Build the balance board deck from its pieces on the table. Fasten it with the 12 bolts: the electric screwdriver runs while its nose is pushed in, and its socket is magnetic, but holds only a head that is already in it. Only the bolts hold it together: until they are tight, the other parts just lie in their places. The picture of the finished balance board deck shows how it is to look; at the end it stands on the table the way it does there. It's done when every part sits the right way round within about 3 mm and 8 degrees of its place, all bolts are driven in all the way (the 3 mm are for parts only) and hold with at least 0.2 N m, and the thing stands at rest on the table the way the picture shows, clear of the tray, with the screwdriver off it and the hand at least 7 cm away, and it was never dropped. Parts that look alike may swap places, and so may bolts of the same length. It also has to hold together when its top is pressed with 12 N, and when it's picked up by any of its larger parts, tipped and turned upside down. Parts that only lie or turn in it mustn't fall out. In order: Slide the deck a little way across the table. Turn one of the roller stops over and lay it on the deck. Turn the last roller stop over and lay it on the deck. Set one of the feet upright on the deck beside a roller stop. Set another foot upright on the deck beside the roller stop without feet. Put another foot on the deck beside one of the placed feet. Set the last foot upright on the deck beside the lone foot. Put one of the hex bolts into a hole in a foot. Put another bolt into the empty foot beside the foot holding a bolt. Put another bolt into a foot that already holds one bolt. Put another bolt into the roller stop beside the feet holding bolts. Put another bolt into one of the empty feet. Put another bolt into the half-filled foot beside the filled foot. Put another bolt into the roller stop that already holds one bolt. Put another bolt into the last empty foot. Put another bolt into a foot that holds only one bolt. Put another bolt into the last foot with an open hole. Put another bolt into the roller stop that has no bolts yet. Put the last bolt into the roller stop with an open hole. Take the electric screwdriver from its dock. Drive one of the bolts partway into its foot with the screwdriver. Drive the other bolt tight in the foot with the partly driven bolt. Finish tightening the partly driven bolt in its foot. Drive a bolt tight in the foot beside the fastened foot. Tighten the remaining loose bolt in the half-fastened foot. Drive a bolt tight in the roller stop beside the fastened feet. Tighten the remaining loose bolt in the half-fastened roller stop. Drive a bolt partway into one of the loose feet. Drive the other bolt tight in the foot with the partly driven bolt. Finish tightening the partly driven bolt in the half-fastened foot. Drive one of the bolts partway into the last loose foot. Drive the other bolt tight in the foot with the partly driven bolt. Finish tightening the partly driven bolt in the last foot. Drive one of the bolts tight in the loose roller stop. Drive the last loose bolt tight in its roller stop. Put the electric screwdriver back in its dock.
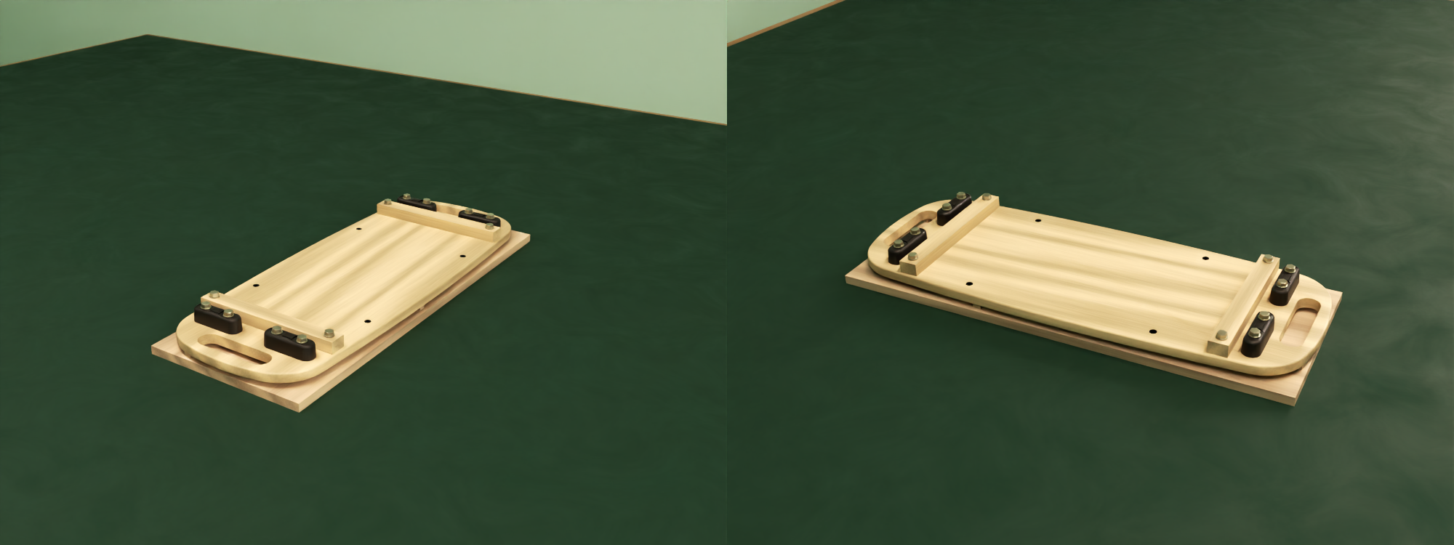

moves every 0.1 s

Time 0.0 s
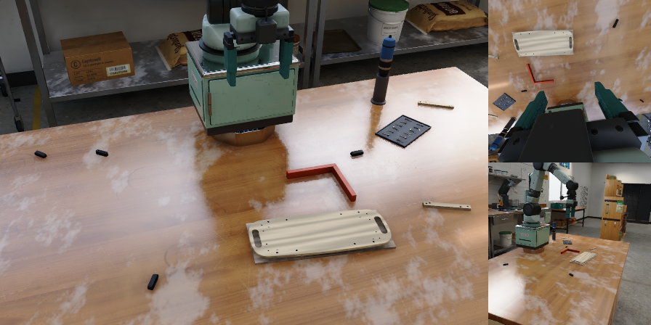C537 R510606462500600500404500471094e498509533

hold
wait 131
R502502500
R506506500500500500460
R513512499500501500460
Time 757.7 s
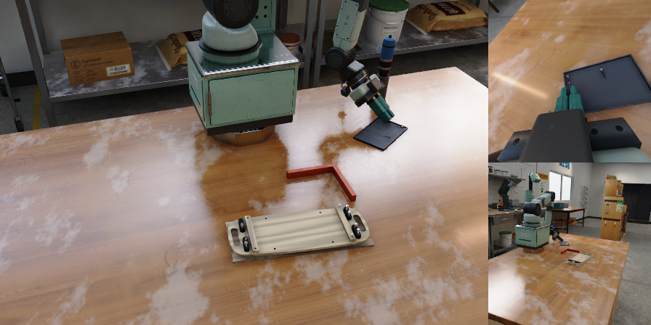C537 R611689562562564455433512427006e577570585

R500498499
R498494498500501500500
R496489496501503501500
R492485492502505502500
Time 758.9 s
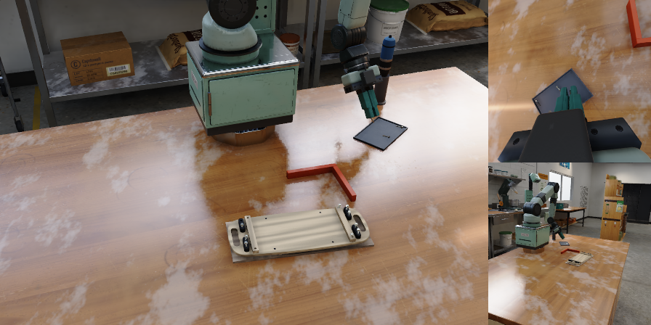C537 R592676543528581448407511466006e571549568

R474492476509518504500
R474493476509518504500
R474493475509518503500
R475494476509518502500
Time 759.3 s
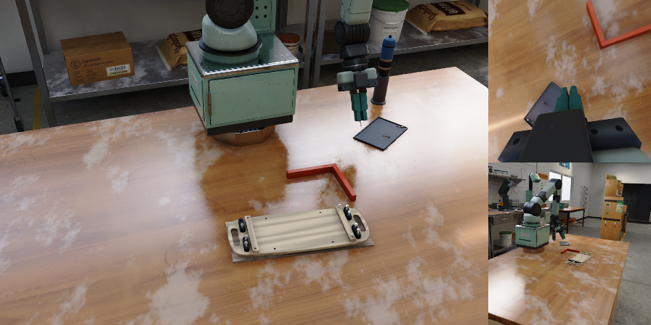C537 R581673533512588454401509492006e567541557

R476494477509518502500
R475494476509518501500
R474495474509517500500
R472496472510518500500
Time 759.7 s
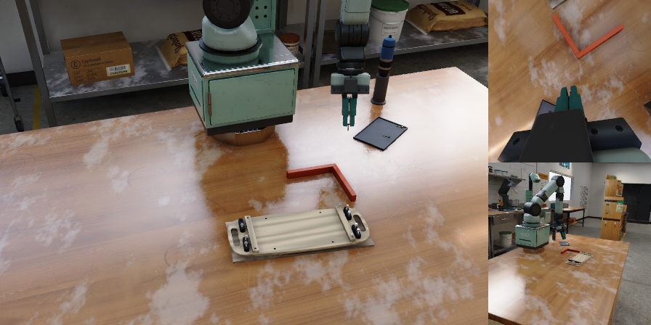C537 R570671523501593464402508518006e561536545

R474497473510518500500
R474497473509518499500
R475496474509517498500
R474496474509517497500
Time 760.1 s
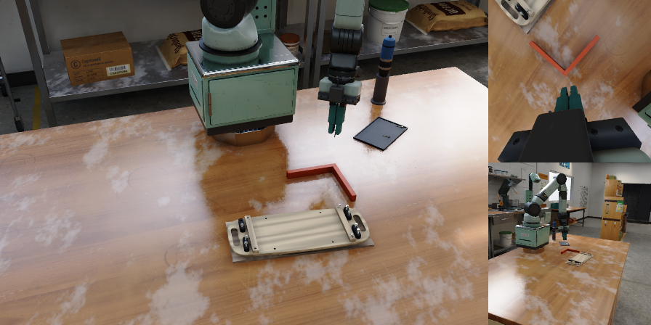C537 R561670514495597476409505540006e554532533

R475497474508518496500
R474499474508518496500
R474500475508518496500
R474501476508517495500
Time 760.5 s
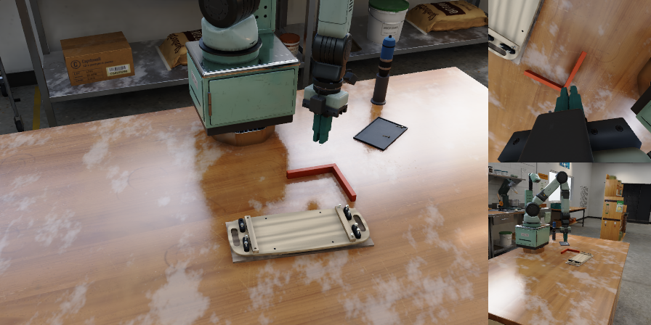C537 R549669502497600491424504565006e545530521

R474502475508518495500
R474502474507518494500
R475501475506518493500
R474501474506518493500
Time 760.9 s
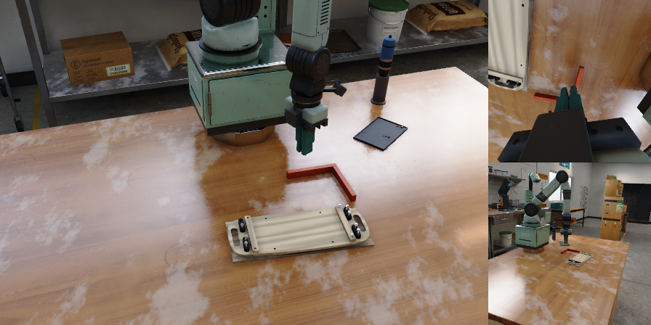C537 R540670493504600499441503581006e532530506

R476501474506517493500
R475502474505518493500
R474502474504518492500
R474502474504518492500
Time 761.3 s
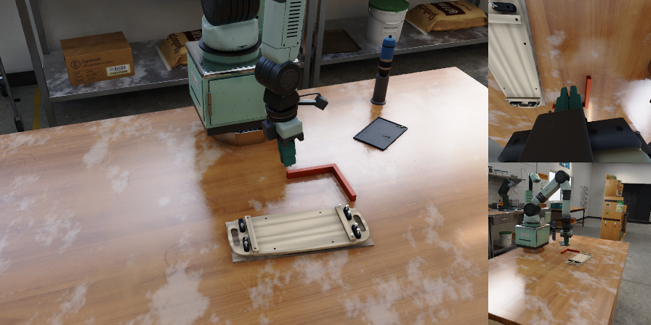C537 R528670481517598504466501594006e522532497

R476503473504518491500
R476505474503518491500
R476506474502517491500
R475506474502517491500
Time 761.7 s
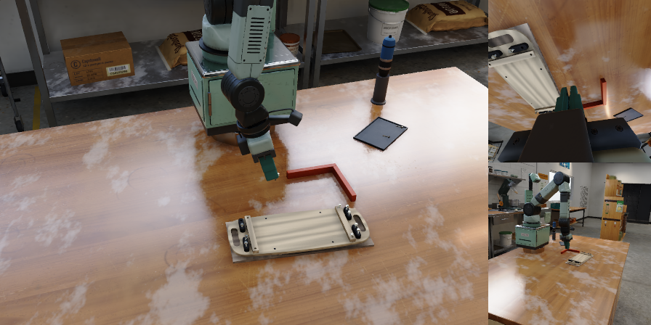C537 R519672472529596503488500599006e511537489

R475506474501518491500
R474507475501518491500
R473509475500518491500
R475509476499517492500
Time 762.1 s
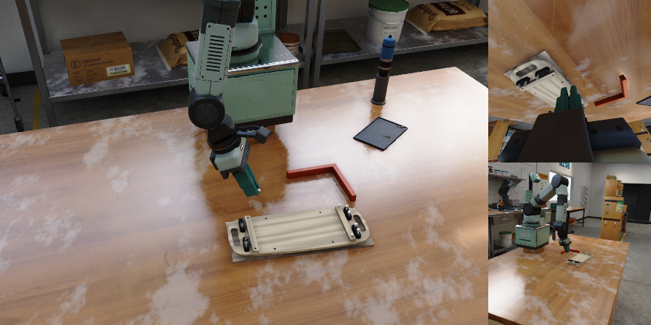C537 R508675462541591496514498599006e498543482

R478509478499516492500
R481510482499514493500
R485511486499510495500
R491510491499506497500
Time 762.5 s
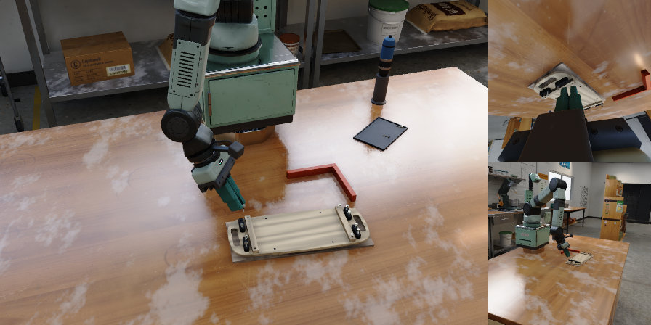C537 R500680454548586486534497594006e488550478

R495508496500503498500
R498505499500502499500
R499503500
hold
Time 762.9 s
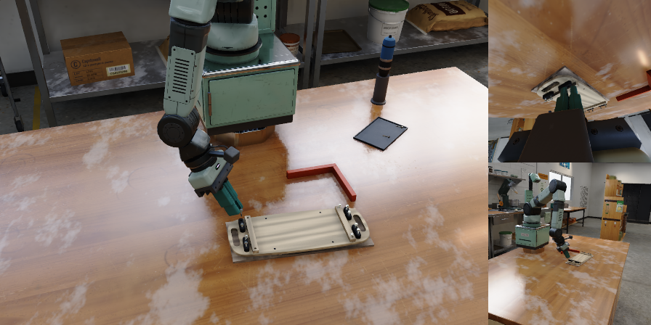C537 R499682453549586484536497593006e486552476

hold
hold
R500500500
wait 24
R500502499
R500504499
R500505499
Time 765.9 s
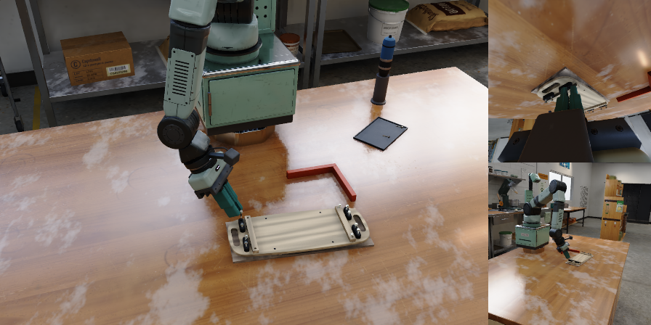C537 R499683453549586484536497593006e486553476

R500505499
hold
R500501499
hold
hold
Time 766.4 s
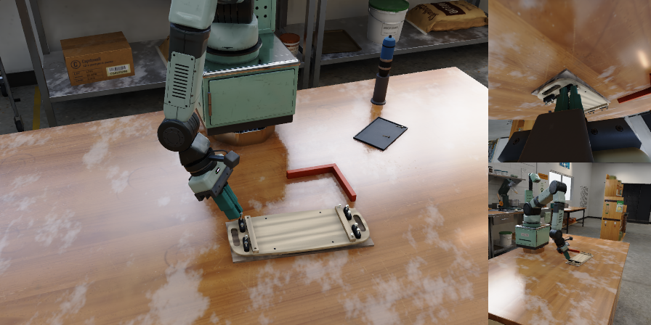C537 R499684453549586484536497593006e486554475

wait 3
R500501500
R500502500
R500502500
R500502500
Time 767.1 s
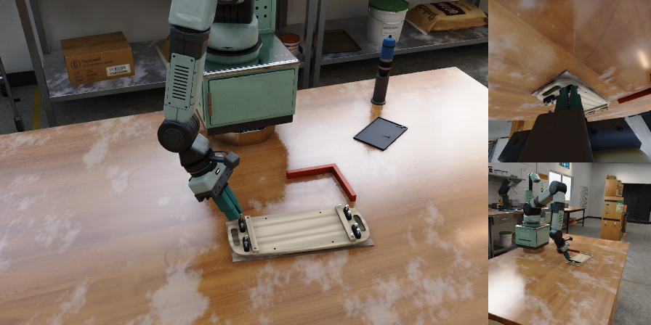C537 R499685453549586484536497593006e485555475

R500502500
R500502500
hold
R500502500
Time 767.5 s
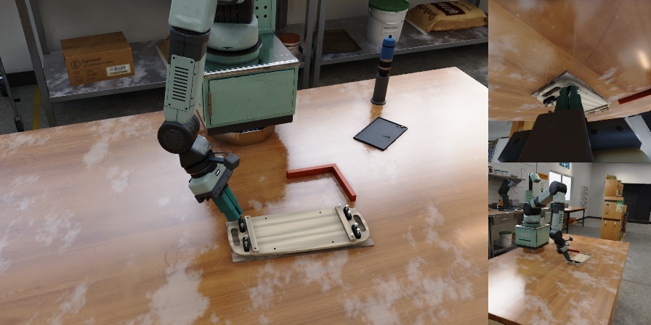C537 R499685453549586484536497593006e485556475

hold
R500502500
hold
R500502500
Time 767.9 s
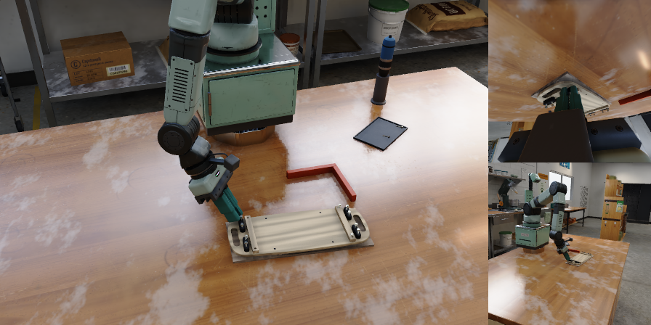C537 R499686453549586484536497593006e485556474

R500502500
R500502500
R500501500
R500502500
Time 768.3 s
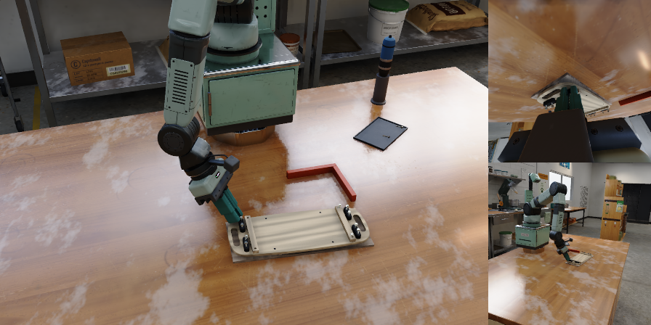C537 R499687453549586484536497593006e485557474

hold
R500502500
hold
hold
hold
R501502500
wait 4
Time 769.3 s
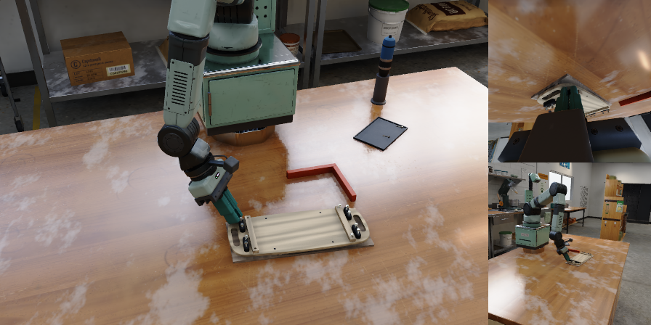C537 R499687453549586484536497593006e485557474

Re483499503
hold
hold
hold
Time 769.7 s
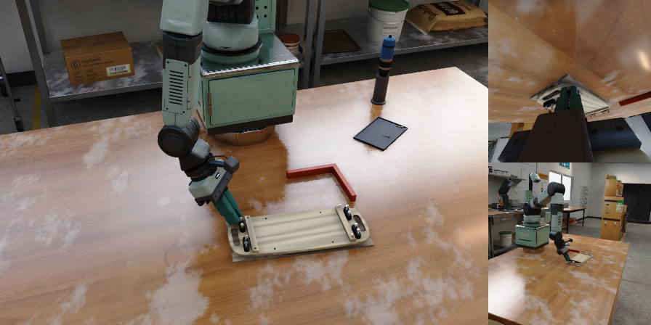C537 R499687453549586484536497593006e480557475

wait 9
R500501501
R499501501
hold
hold
hold
hold
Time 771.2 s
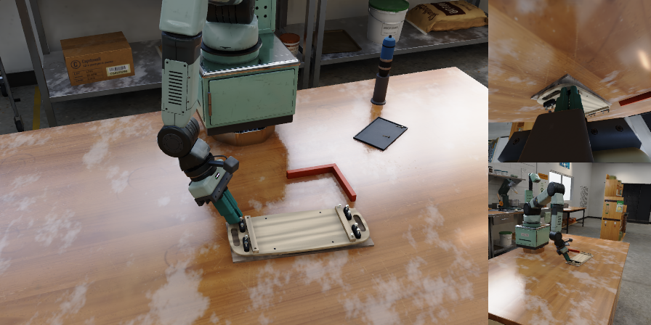C537 R499687453549585484536497593006e480557475

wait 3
R499501501500500501514
R500501501500500501511
hold
hold
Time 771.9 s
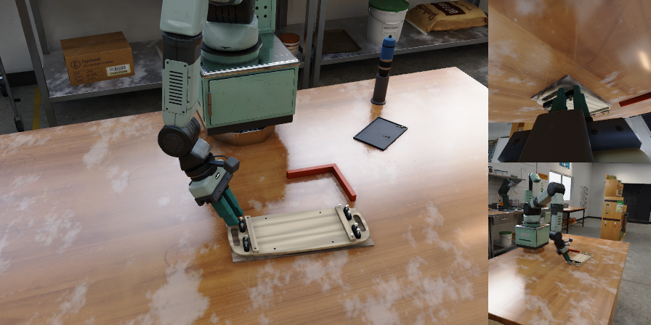C537 R499688453549586484536497593017e480557474

hold
hold
hold
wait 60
R500498500
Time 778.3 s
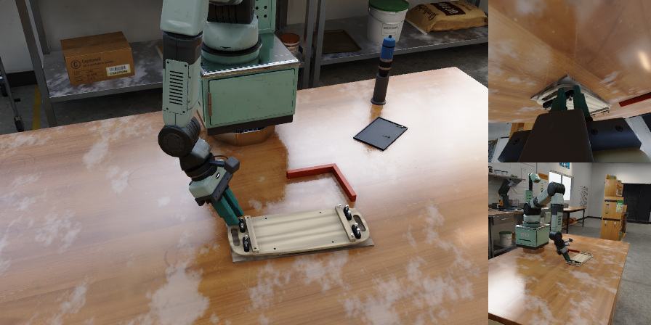C537 R499688453549586484536497593017e480557474

R500496500
R502492502501500501500
R506489505501500502495
R512485510502501504500
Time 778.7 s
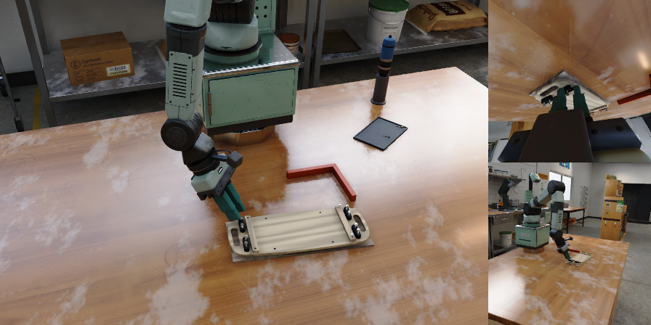C537 R500685454548587485536497593017e482554476

R519482516503501507500
R527481522504502509500
R532484527504502511500
R537485531505502513500
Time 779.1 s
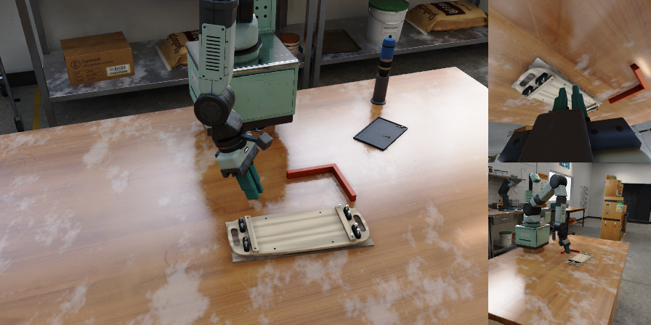C537 R512677463534593488539497592012e494543482

R539486533506502514500
R540487534506503514500
R540489536506503514500
R539492535506503513500
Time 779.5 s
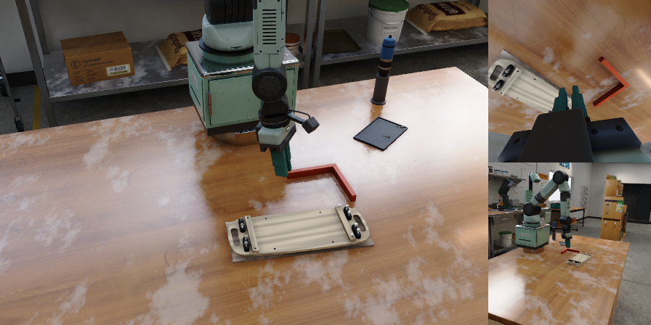C537 R528672477515599496543498590012e511534492

R537494533506502513500
R537494534507502514500
R536494535507503514500
R538495537507503514500
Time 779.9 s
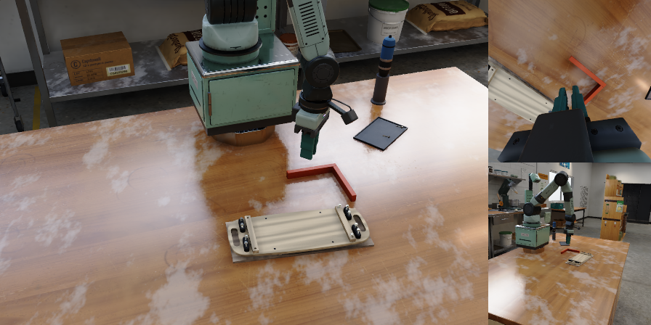C537 R541669489498600503546498589012e513535491

R539497538507502513500
R538498537508502513500
R537499536508503513500
R539502536508503514500
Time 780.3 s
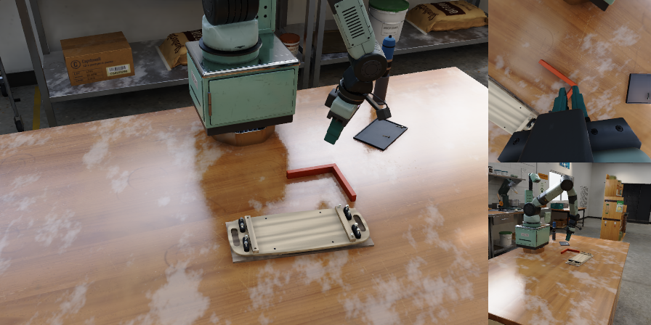C537 R559668506477596515550498586012e527542490

R541506534507503513500
R543509534508503513500e547537503
R541510533508503513500
R540510534508503513500e540546503
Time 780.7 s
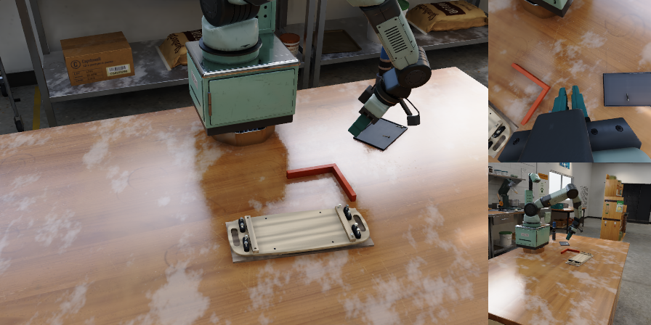C537 R574671518462589525554499584012e545557491

R539511534508503512500e535553501
R538512534508503512500e532559502
R536513532508503512500e530561506
R537514532508502512500e530564513
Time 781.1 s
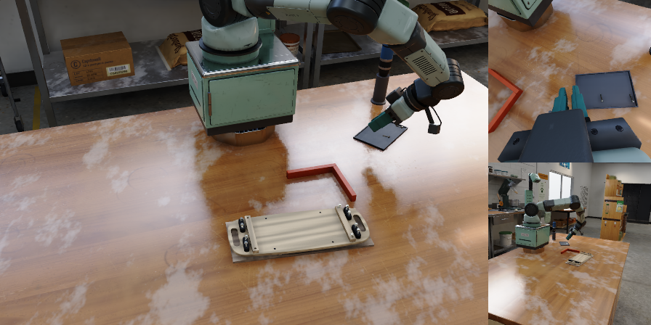C537 R592676533447576538558499582012e559579492

R537516530507502511500e528564520
R532516526506502509500e524556524
R523516520505502506500e517546522
R514515513503502504500
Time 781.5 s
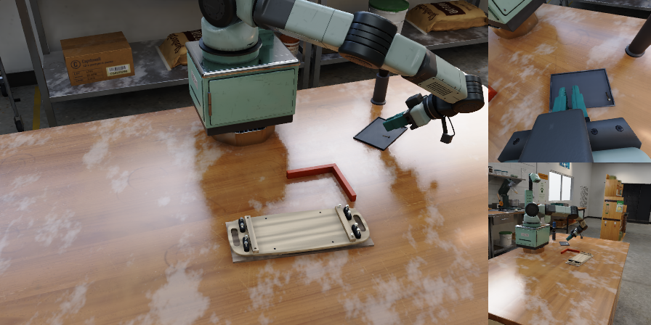C537 R603682543439565546560500580012e569603501

R507513507501501502500
R503508503
R501505502
hold
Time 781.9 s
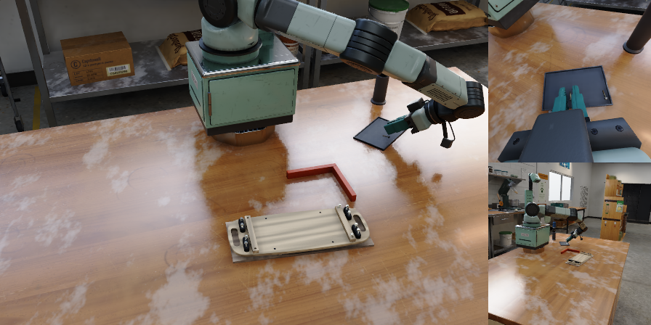C537 R605686545439564546560500580012e571608505

hold
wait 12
R499501500
R499503500
R499506500
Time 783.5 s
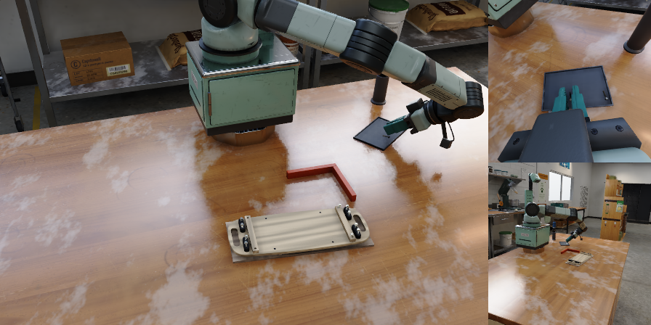C537 R604686545439564546560500580012e571608504

R499507500
R499506499
R499505499
R499505499
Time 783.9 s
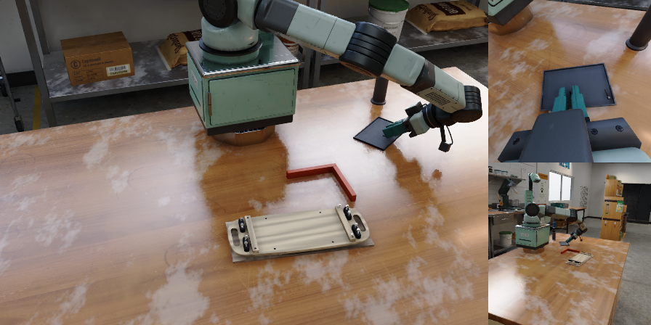C537 R604689544439564546560500580012e571610505

R499504499
R500503499
hold
hold
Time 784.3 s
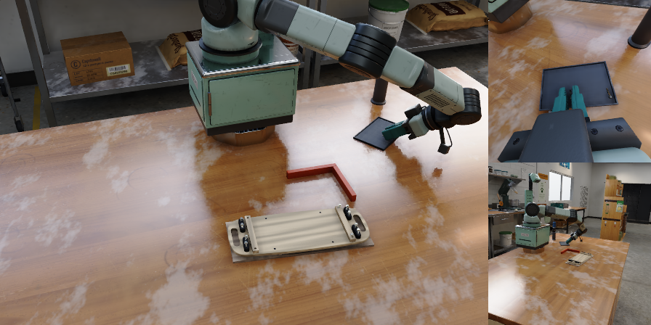C537 R604690544439564546560500580012e571611505

hold
hold
hold
R500500501
R500499501
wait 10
R500500500500500500496
hold
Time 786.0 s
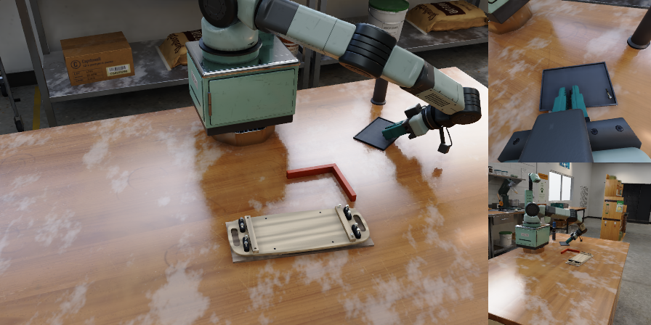C537 R604690544439564546560500580012e571611505

hold
hold
R500500500500500500497
hold
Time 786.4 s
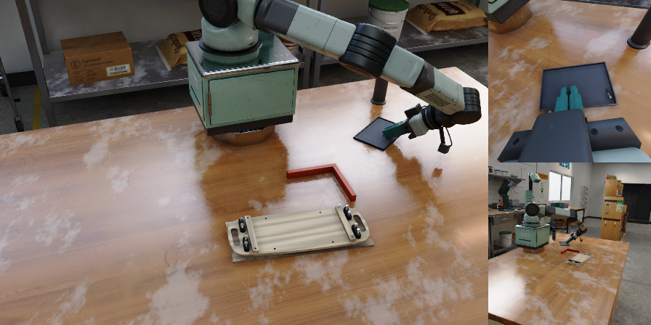C537 R604690544439564546560500580006e571611505

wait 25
R501499501
R501497501
R499494500
R496490497501502499500
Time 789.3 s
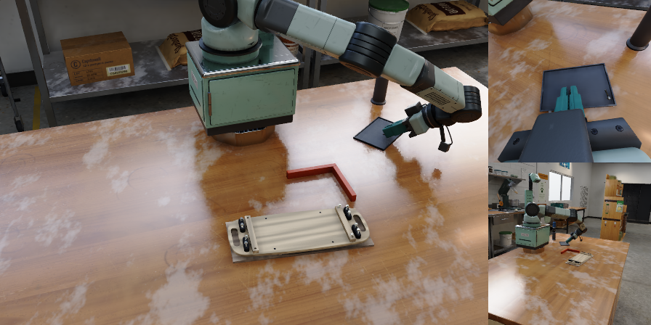C537 R604688544439564546560500580006e571610505

R493486494502504497500
R488483489503506494500
R483482484504508492500
R478482479505511491500
